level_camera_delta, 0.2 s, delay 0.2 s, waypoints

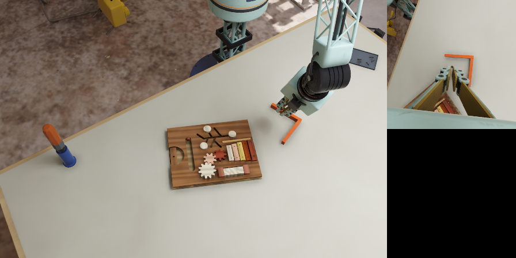R 310 994 737, -10 93 36, 72 32 -61, 6. Base. Camera 1103, -1 83 55, 100 1 0

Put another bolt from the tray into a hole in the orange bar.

R456501467492497487494 B500500500
